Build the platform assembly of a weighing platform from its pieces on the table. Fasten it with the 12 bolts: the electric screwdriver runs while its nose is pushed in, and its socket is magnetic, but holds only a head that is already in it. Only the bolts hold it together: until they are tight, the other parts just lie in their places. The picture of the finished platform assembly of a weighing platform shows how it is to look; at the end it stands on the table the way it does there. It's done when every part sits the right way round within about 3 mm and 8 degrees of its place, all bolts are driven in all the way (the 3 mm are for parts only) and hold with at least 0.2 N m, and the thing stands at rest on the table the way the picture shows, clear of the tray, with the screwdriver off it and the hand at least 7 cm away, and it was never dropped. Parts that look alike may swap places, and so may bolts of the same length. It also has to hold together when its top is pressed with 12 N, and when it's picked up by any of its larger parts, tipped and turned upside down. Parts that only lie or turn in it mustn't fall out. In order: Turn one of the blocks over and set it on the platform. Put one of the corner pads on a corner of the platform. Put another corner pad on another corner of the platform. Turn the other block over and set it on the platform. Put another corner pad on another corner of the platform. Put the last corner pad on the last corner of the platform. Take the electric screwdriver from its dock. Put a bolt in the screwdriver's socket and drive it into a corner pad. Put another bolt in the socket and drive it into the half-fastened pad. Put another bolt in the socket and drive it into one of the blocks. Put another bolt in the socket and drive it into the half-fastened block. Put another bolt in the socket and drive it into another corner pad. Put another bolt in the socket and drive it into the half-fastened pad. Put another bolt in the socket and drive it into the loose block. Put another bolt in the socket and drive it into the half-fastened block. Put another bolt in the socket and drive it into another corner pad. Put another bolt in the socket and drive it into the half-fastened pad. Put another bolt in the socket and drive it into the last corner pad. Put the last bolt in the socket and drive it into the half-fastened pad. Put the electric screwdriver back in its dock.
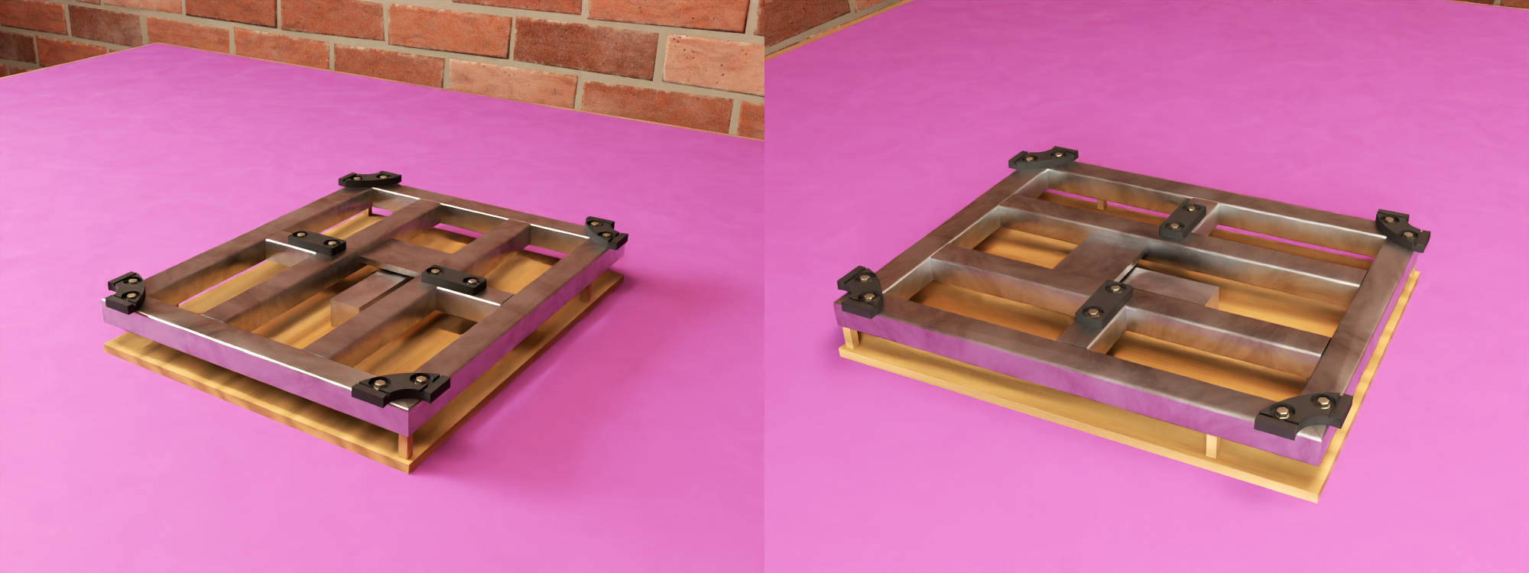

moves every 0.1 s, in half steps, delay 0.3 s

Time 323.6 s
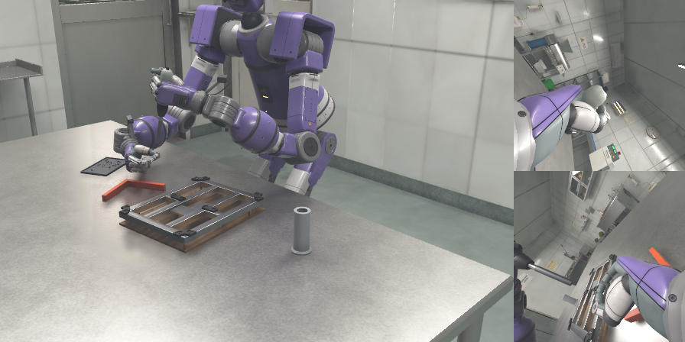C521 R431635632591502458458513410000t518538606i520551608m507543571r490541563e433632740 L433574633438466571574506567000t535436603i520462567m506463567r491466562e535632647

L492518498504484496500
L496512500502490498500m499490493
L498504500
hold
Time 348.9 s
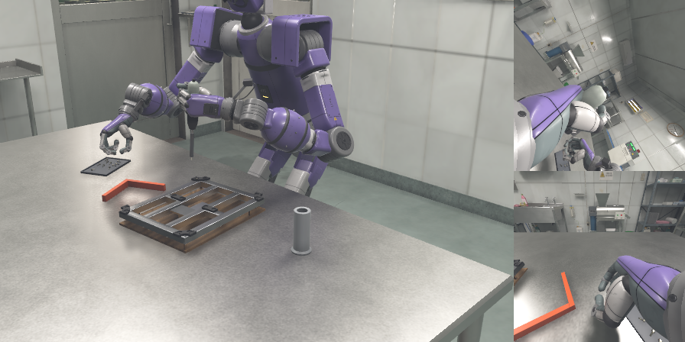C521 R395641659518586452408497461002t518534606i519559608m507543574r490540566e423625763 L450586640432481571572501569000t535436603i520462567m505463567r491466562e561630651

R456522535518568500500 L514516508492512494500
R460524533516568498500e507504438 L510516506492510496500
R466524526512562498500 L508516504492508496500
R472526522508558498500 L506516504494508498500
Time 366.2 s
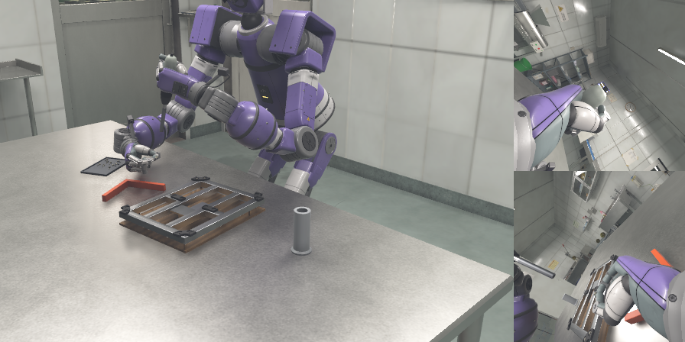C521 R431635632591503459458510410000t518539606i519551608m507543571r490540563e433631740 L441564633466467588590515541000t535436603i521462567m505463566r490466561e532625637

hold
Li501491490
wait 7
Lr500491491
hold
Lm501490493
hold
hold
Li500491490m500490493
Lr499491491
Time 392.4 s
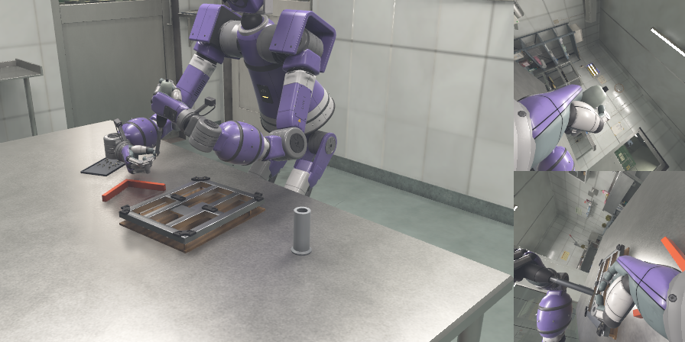C521 R431633632596489475477519405002t518535606i518559608m507543573r490540565e429628731 L440582638489471595596522518000t535436603i520462567m505463566r490466561e524627640

R431510545502482526500 L508504464496488498500
R429512551502478536500 L505508460496484496500
R433510553501472546500 L503510458494480494500
R437508553501470550500 L501510458492476492500m499490492
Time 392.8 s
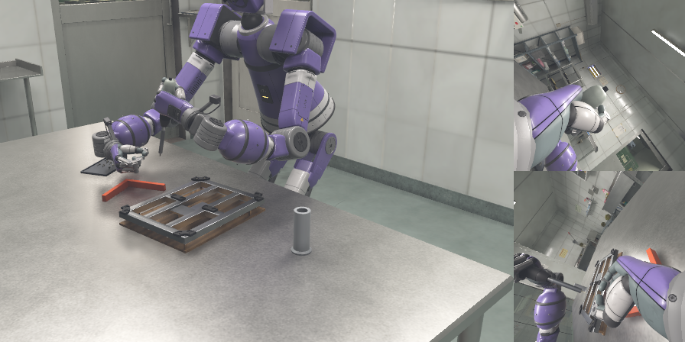C521 R421634637597495478479519404001t518535606i518560608m506543574r490540566e423623730 L443581633486472595596521520000t535436603i520462567m506463567r490466562e526625638

R435508555499468552500 L503510458492472490500
R437510555497468552500 L503512460492468488500
R439510555493468552500 L503514460494468488500e542500497
R439512557491466554500 L503516462494468488500
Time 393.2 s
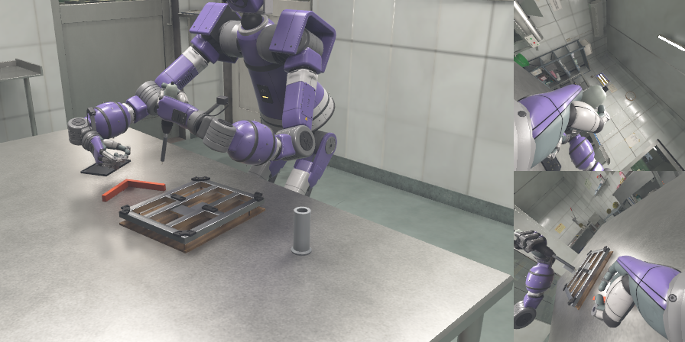C521 R406638649596526496492515401001t518535606i518560608m506543574r490540566e412610727 L443583623471476593592518534000t535436603i520462567m506463567r490466562e530624636

R441512559489466552500 L502516466494468488500
R441512559485468550500 L502516472496468488500
R443514561483468548500 L502518476496472490500
R445518559483470548500e483496558 L502518480496476490500
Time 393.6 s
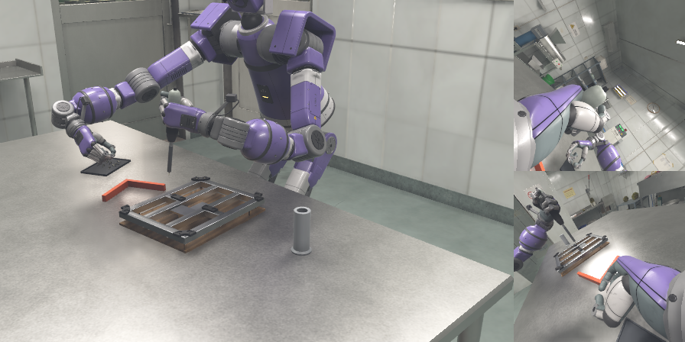C521 R392642662577561516511511401001t518535606i518560608m506543574r490540566e405599725 L443587614448484584583512554000t535436603i520462567m505463566r490466561e539624635

R451522551483474542500 L500520484498480492500i500491490
R459524545482476534500 L500522488498486494500
R468528536486482524500 L500524492500490496500
R478528524492490514500 L500524494500494496500i501491490r500491490
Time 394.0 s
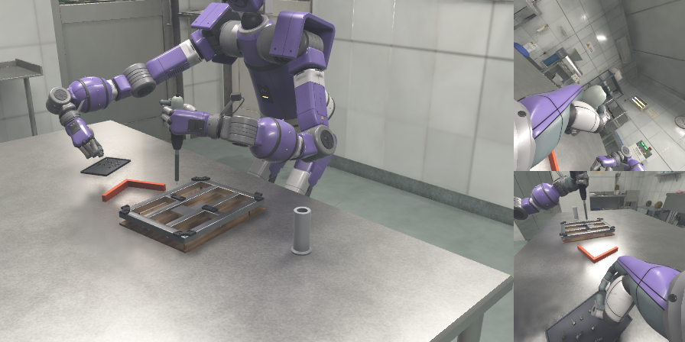C521 R380645674549584521529507404001t518535606i518560608m506543574r490540566e401598735 L443591608432490573572508568000t535436603i520462567m505463566r490466561e545625637

R486528514496494508500 L500524498
R496524506 L500522500
R500516500
hold
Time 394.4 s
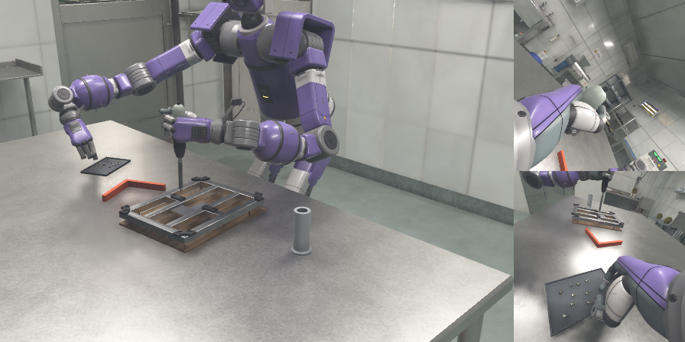C521 R370652683525595517542505409001t518535606i518560608m506543574r490540566e400599743 L442596606425493566566506575000t535436603i519462567m505463566r490466561e548626639

L500498500
hold
Li502491490m501490493
hold
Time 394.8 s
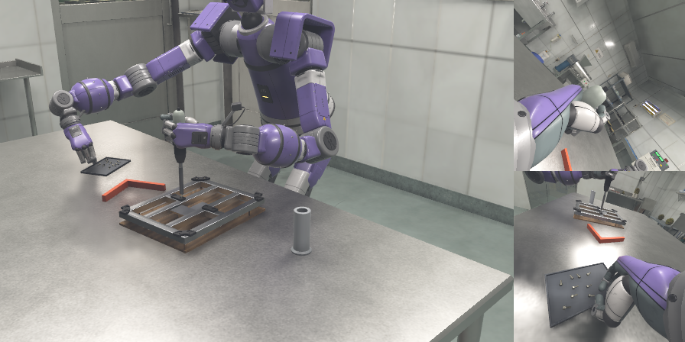C521 R369656684523596516543505410001t518535606i518560608m506543574r490540566e401599742 L442599605425493565565505576000t535436603i520462567m505463566r491466561e547627640

hold
hold
hold
Lr499491491
Lm499490493
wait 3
Li501491490
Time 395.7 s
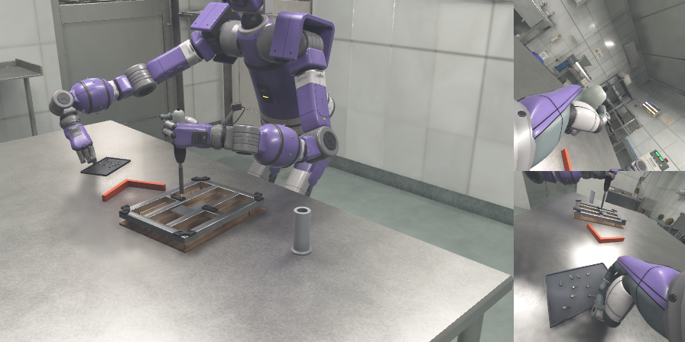C521 R369656684523596516543505410001t518535606i518560608m506543574r490540566e401599742 L442599605425493566565506576000t535436603i520462567m505463567r491466561e547627640

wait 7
Lm500490492
hold
hold
hold
hold
hold
Li500491491r499491491
hold
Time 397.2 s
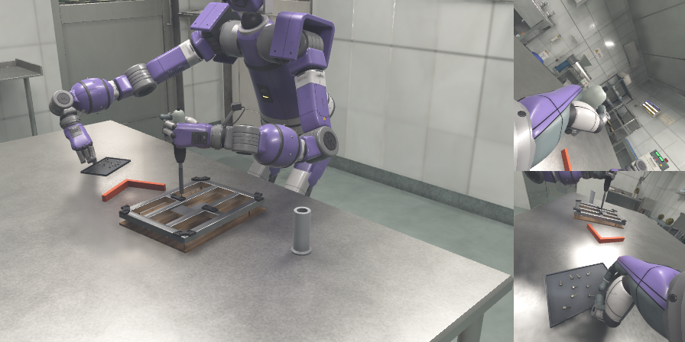C521 R369656684523596516543505410001t518535606i518560608m506543574r490540566e401599742 L442599605425493566565506576000t535436603i520462567m505463566r491466561e547627640

hold
hold
Li501491490
hold
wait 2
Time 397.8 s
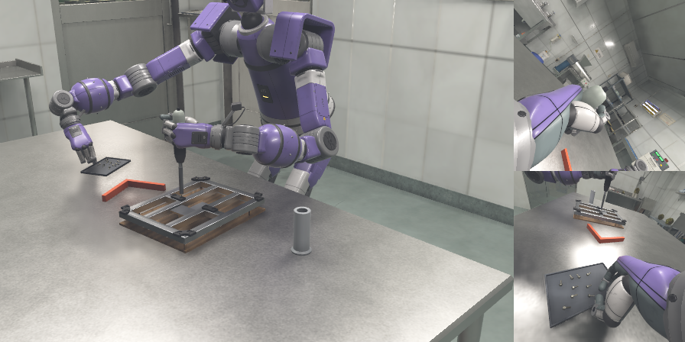C521 R369656684523596516543505410001t518535606i518560608m506543574r490540566e401599742 L442599605425493566565506576000t535436603i519462567m505463566r490466562e547627640

Li502491490
hold
hold
Lm500490493
Lr499491490
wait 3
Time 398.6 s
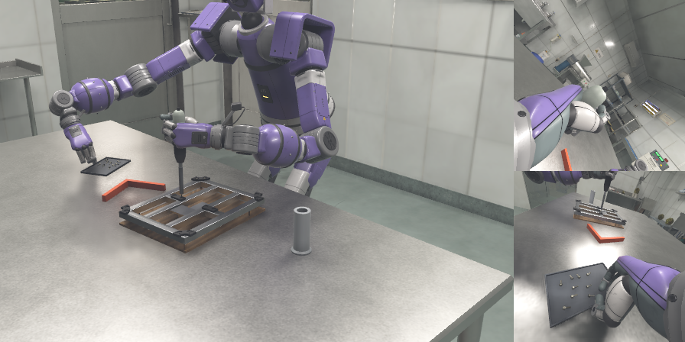C521 R369656684523596516543505410001t518535606i518560608m506543574r490540566e401599742 L442599605425493566565506576000t535436603i520462567m505463567r490466561e547627640

R502500502
R508504504 L500502502
R514512508 L498506502
R514516508 L498506502
R506514504 L500504500
R500512500 L500504500
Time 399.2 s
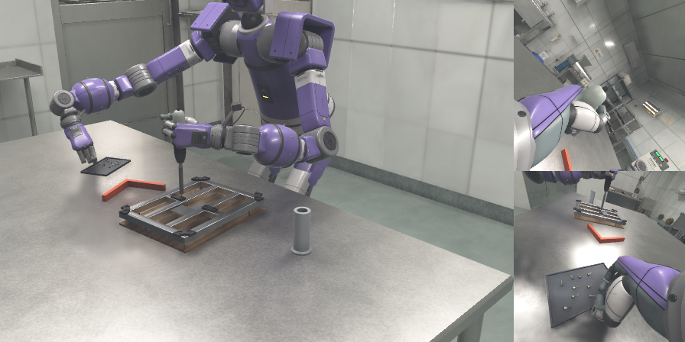C521 R370656684523596516543505410001t518535606i518560608m506543574r490540566e401600743 L442599605425493566565506576000t535436603i520462567m505463567r490466561e547627640

R500510498 L500504500
R500506500 L500506500i501491491
R500504500
hold
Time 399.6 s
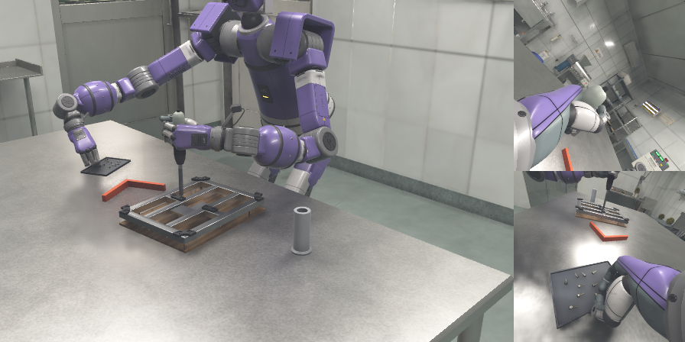C521 R371659685523596516543505410001t518535606i518560608m506543574r490540566e402602744 L442601606425493566565506576000t535436603i520462567m505463567r490466561e547628641

Rt500503500i501496500
Rt500504500i501495500
hold
Ri500496500
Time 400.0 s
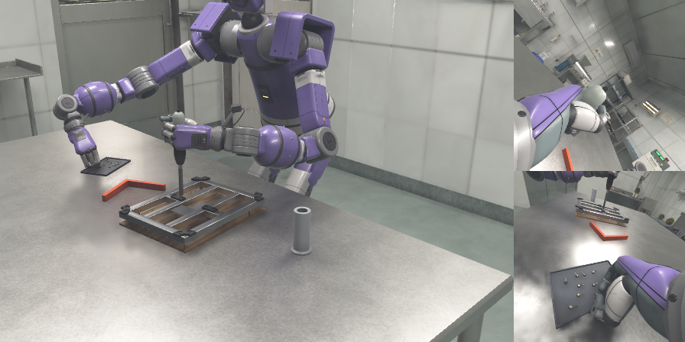C521 R372660685523596516543505410001t518535606i518559608m506543574r490540566e402602744 L442601606425494566565506576000t535436603i520462567m506463567r490466561e547628641

Ri500496500 Lm500490492
Rt499502500 Li500491490
Rt499503500
Rt500500499i500499499m500500499
